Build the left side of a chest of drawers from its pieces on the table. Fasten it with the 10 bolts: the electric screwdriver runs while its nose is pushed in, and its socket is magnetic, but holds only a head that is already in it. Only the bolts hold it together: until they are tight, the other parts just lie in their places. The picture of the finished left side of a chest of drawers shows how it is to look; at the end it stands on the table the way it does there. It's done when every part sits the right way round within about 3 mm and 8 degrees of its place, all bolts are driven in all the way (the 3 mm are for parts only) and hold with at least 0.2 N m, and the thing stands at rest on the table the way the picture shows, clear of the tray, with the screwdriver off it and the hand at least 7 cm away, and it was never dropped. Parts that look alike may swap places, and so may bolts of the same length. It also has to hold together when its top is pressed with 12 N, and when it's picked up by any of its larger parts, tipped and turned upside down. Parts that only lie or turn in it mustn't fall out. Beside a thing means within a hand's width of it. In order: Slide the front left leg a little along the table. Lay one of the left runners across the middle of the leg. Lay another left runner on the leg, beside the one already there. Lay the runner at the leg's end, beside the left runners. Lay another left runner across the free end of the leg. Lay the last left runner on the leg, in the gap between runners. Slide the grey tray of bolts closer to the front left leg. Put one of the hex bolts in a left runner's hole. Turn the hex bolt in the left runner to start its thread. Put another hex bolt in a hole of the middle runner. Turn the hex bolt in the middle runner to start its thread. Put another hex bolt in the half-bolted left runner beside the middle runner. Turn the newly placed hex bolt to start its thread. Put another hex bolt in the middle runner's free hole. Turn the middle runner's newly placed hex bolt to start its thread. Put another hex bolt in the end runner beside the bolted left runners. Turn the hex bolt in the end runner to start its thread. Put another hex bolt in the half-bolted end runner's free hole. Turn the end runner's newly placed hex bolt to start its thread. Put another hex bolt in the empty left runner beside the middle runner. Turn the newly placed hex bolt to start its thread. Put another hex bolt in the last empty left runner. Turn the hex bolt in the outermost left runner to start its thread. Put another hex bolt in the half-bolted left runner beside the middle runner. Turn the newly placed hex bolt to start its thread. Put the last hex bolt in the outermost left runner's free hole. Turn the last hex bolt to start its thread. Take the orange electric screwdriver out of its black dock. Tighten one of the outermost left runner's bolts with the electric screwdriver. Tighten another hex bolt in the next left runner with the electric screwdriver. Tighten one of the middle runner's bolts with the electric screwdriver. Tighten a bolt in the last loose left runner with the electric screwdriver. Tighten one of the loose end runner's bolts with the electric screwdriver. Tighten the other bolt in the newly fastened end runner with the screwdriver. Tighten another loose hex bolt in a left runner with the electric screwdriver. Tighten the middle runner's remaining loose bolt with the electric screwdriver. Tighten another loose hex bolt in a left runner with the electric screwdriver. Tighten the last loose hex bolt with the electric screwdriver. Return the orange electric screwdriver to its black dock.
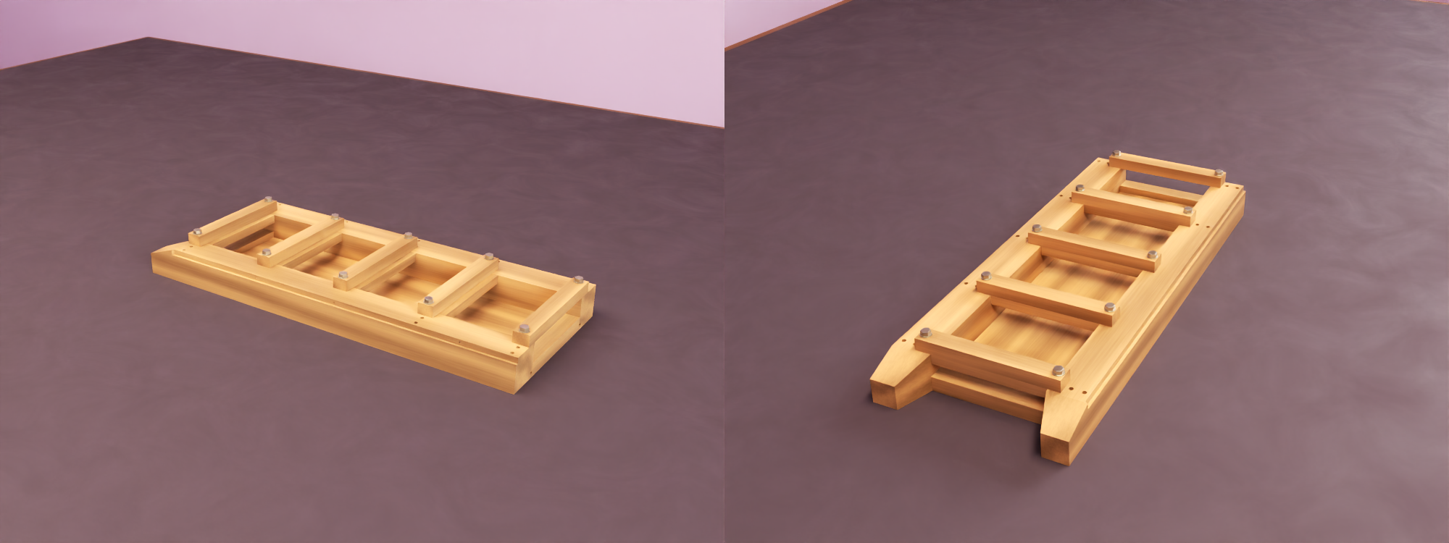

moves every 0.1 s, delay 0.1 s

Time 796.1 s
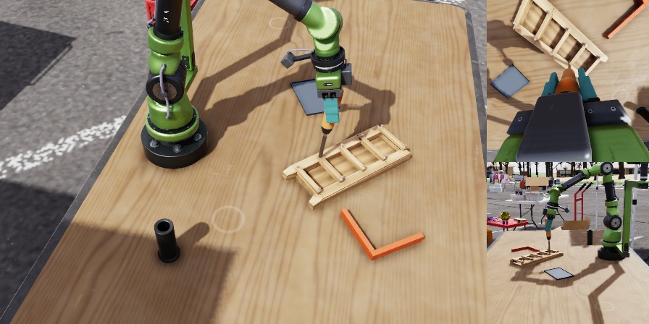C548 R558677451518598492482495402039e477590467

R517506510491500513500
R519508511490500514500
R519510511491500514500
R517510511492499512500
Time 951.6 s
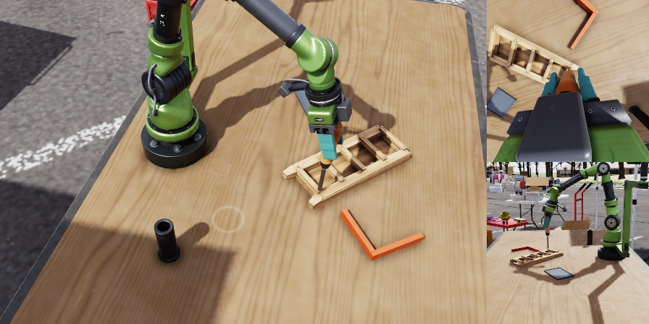C548 R553676422526596488462498408039e474590460

hold
R499507500
hold
hold
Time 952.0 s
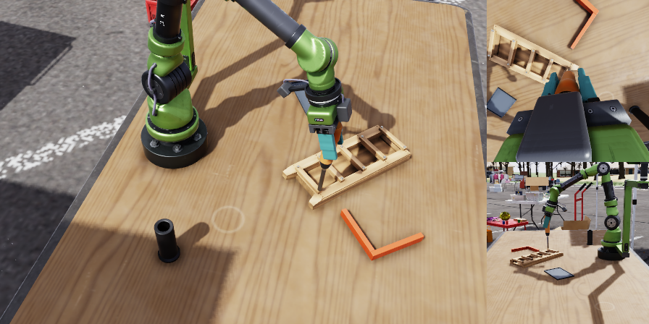C548 R553677422526596488462498408039e474590460

hold
R499507500
hold
hold
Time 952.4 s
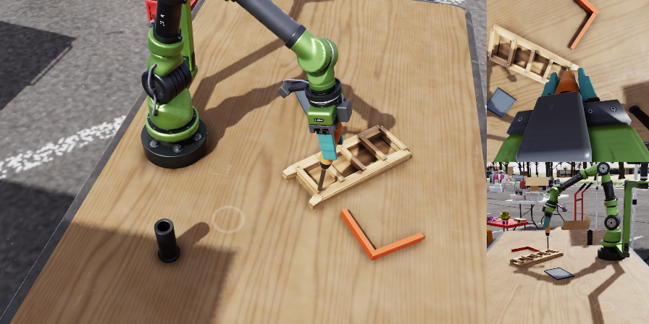C548 R553677422526596488462498408039e474590460

R499507500
hold
hold
R499507500
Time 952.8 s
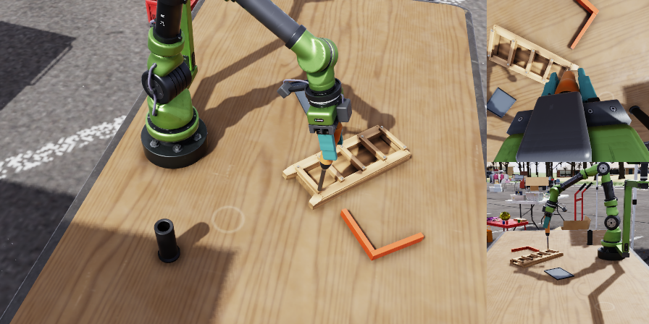C548 R553677422526596488462498408039e475590460

hold
hold
hold
R499507500
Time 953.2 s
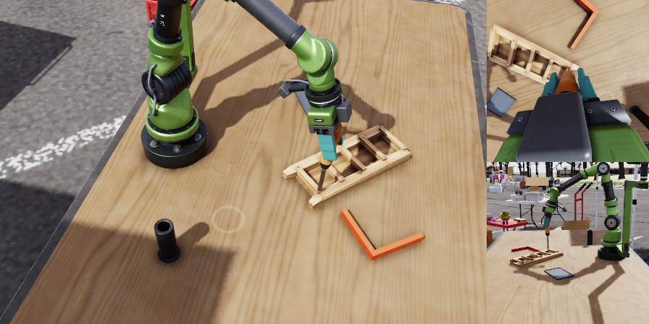C548 R553677422526596488462498408039e475590460

hold
hold
hold
R499507500
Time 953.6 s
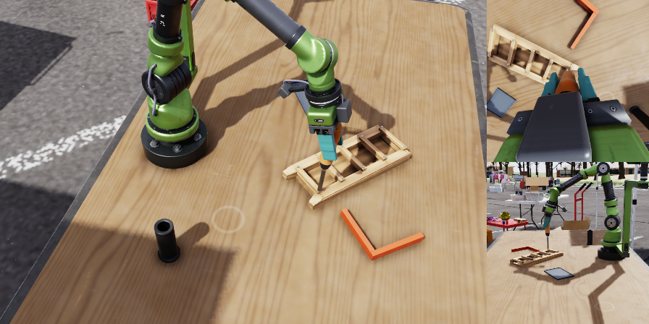C548 R553677422526596488462498408039e475590460

hold
hold
hold
hold
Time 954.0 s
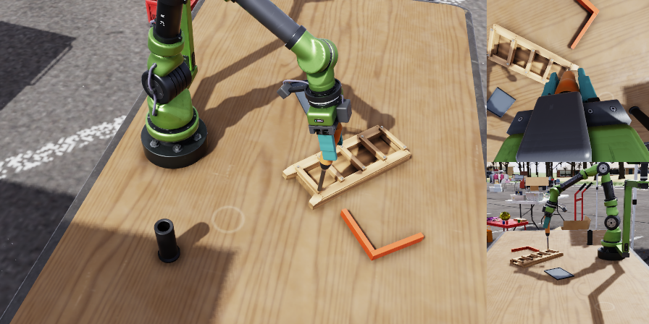C548 R553677422526596488462498408039e475590460

hold
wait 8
Re504500504
hold
R499507501
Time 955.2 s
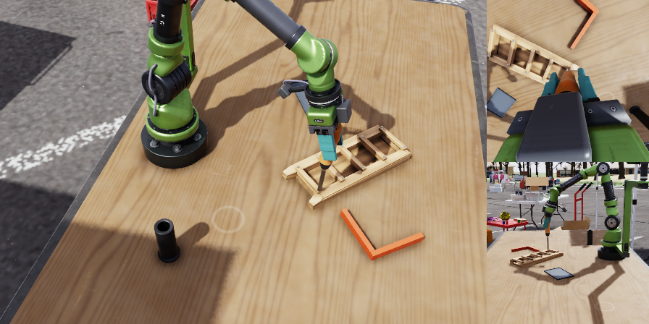C548 R553677422526596488462499408039e475590461

hold
hold
hold
hold
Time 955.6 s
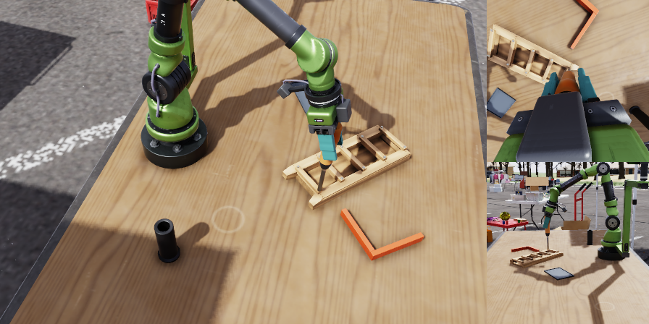C548 R553677422526596487462498408039e475590461

hold
R498507500501500500500
R498506499501500499500
R496505498502500498500
R493503497503500496500
R489503494505500492500
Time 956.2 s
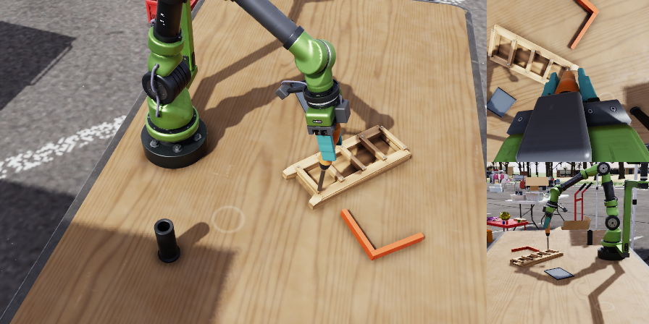C548 R552677422529595489462501407039e473589462

R485503491508500489500
R482504490509500488500
R480507489509501487500
R480509489510501487500
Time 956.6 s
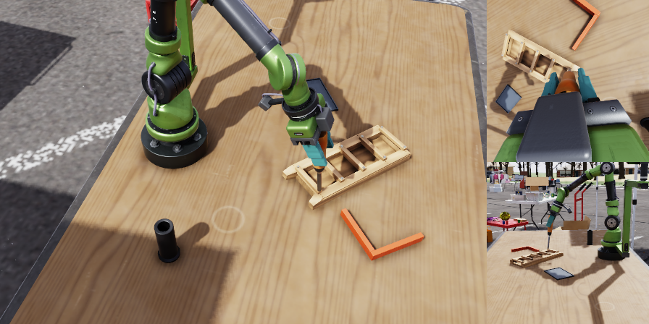C548 R546677418547588500464519408039e467589463

R481510489509500489500
R484508491507499491500
R488505493504499495500
R491499496502500498500
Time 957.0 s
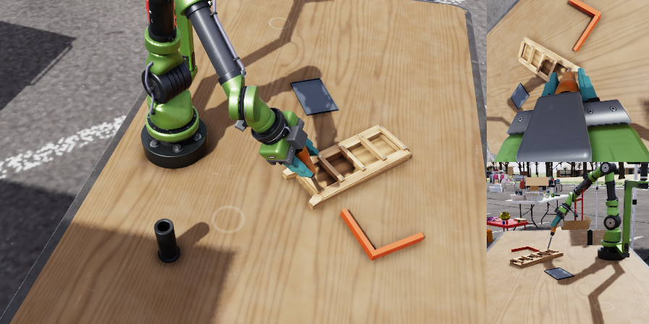C548 R539679413563577510470537412039e468589459

R494489498501502501500
R497475497501504503500
R497464495501506505500
R493460491502509506500
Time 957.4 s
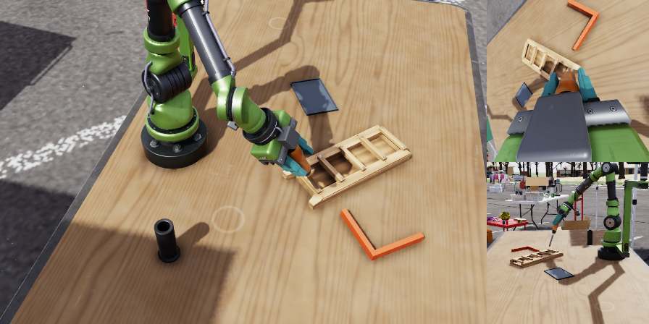C548 R537672412561579509465537414039e463588464

R486461486502512508500
R479468481502513509500
R473478477502513509500
R469487474501514508500
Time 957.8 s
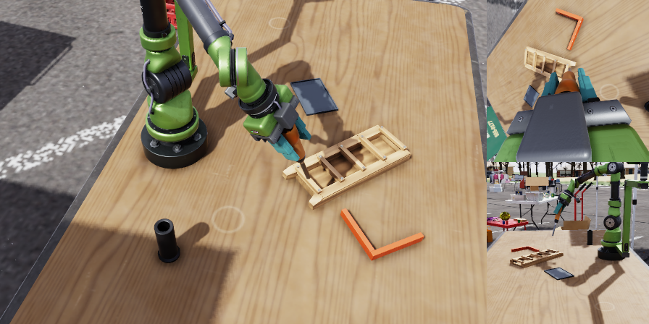C548 R529657405552586501446534423039e459588468

R468491474501514508500
R467493476501514508500
R465495477500514508500
R464496479499514508500
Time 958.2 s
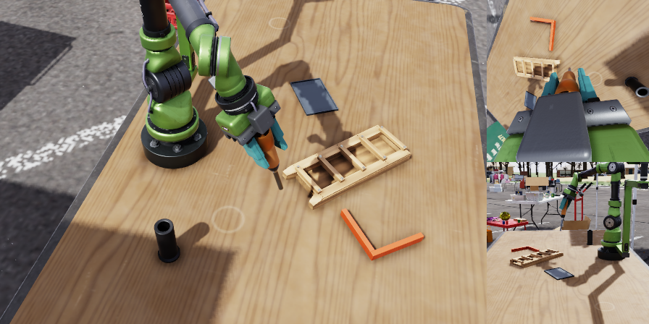C548 R515654395540591493427527437039e459588468

R462497481499514508500
R461498484499515508500
R460499487499515507500
R459499489498515507500
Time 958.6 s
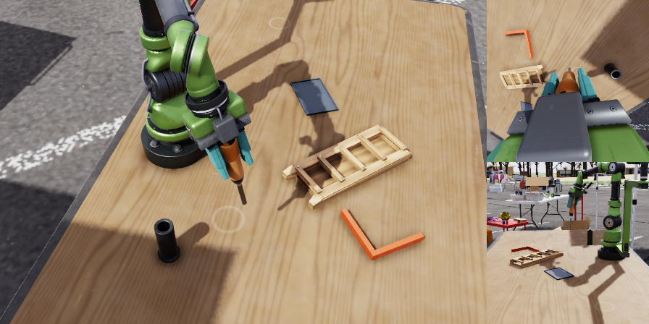C548 R498653387526595484413516454039e457588470

R458500492497514507500
R458500494497514506500
R458500496497515506500
R461501496497514506500
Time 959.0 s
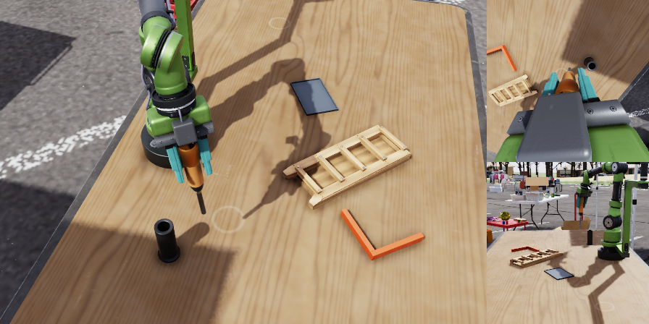C548 R479653384512596476404506474039e455589474

R467504497497512505500
R476506499498508503500
R486505500499504502500
R495503500499502501500
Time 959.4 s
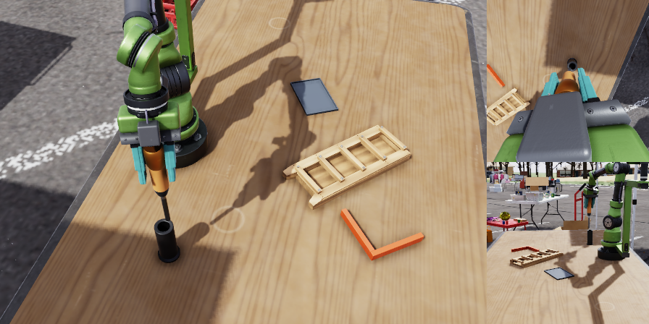C548 R466655383502596471401499489039e454589476

hold
hold
R500499500
hold
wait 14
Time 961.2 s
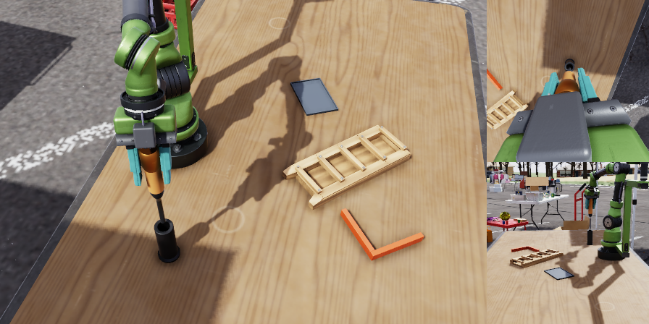C548 R466656383501596471400499491039e454589476

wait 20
R500500500
R500501499
R500506499
R499511499499500499500
R499517499
R500522500
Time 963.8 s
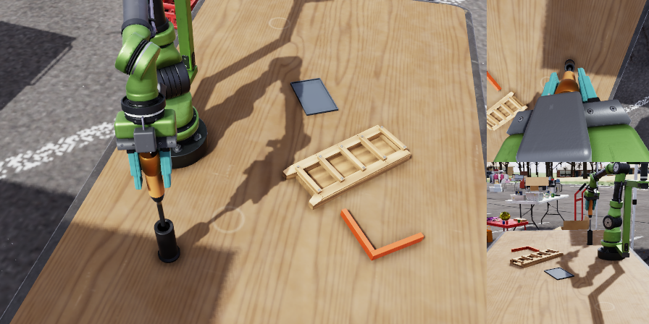C548 R466660383502595470400499490039e455589475

R500526500
R500528500
R500527500
R500523500
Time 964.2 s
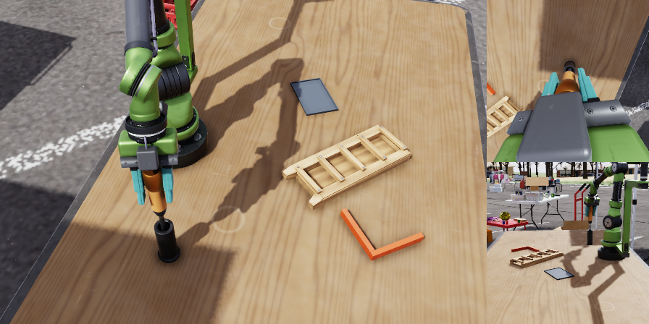C548 R466672383502595470400499491039e456588471

R500518500
R500514501
R500511501
R500509501
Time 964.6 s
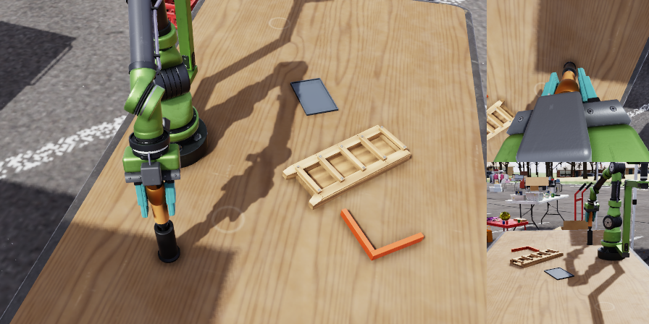C548 R466680383502595470400499490039e458588468

R500507500
R500504500
R500502500
hold
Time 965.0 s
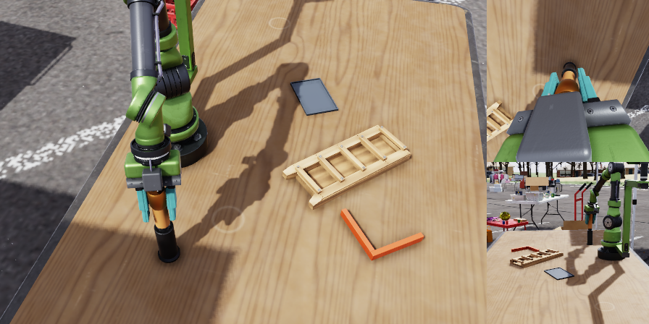C548 R466683383502595470400499490039e459588467

hold
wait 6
R500500500499500500521
hold
hold
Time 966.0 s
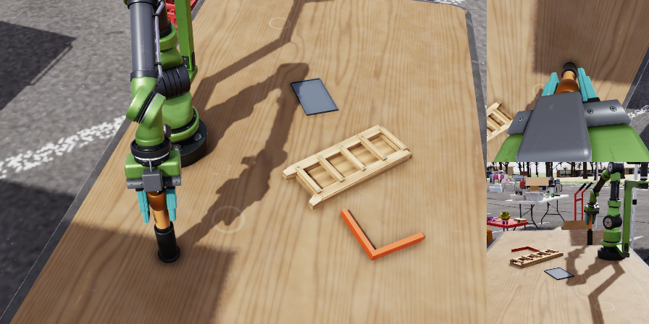C548 R466683383502595469400500491039e459588467

hold
hold
hold
hold
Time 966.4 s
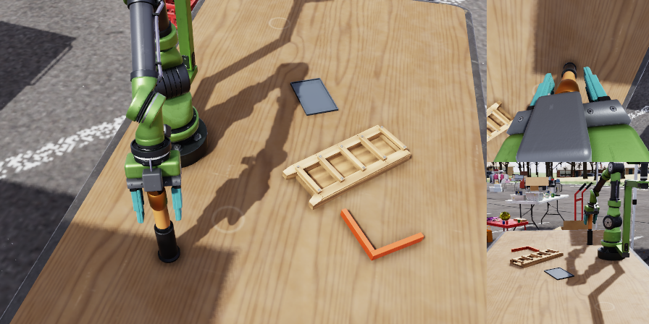C548 R466683383502595469400499490060e459588467

hold
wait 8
R500496501
R499492503
R499486505
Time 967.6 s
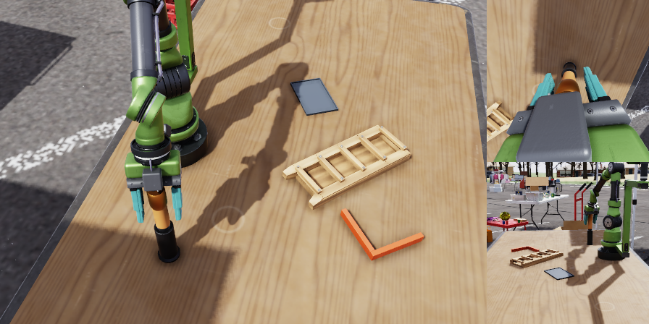C548 R466682383502595469400499490060e458588469

R499481506
R499475508
R499472510
R499473509
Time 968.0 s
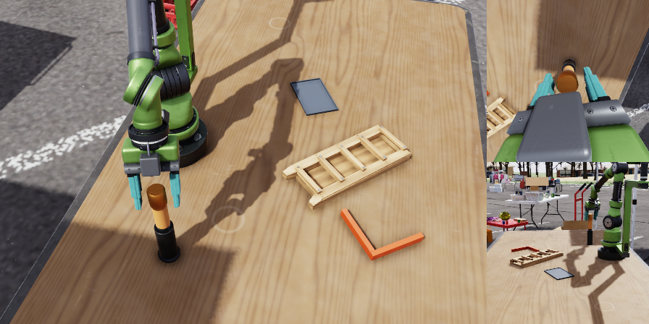C548 R465672386502595469400499491060e454589477

R500478507
R500484505
R500489504
R500494502
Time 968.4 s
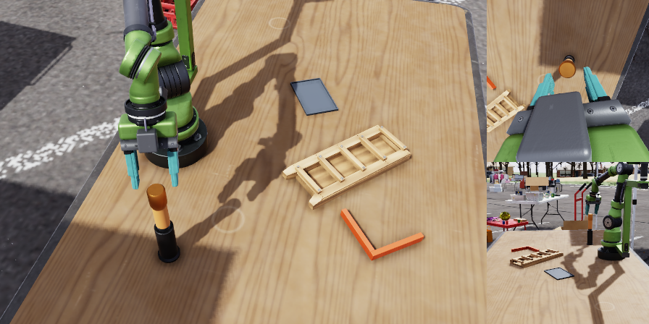C548 R465664389502595469400499490060e451590482

hold
hold
hold
hold
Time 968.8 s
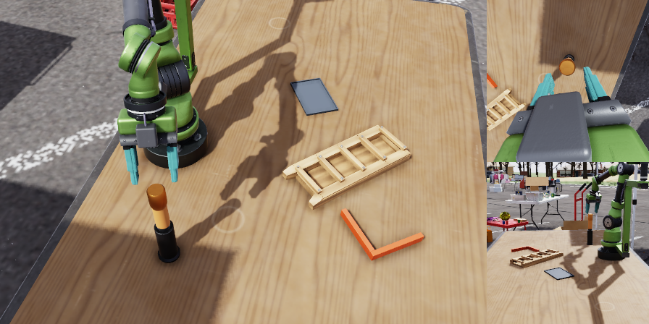C548 R465662390502595469400499490060e451590482

hold
hold
hold
hold
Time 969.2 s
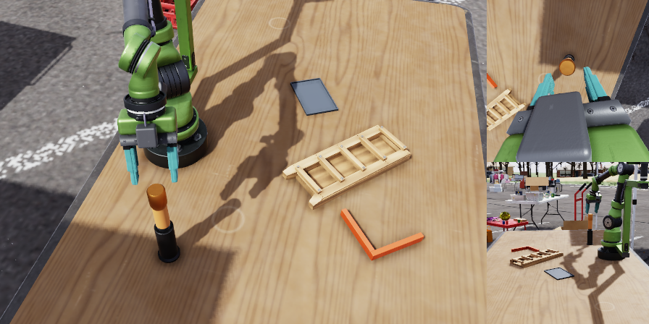C548 R465663389502595469400499491060e451590482

hold
hold
hold
hold
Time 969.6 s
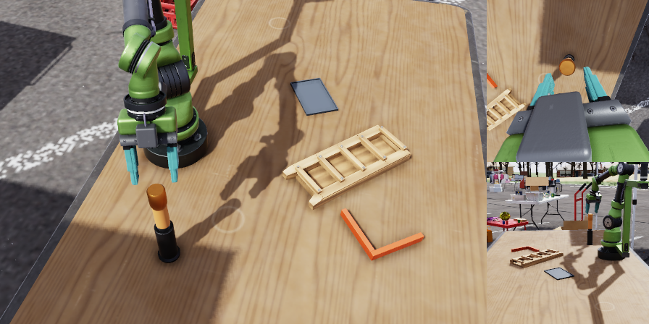C548 R465663389502595469400499491060e451590482

done
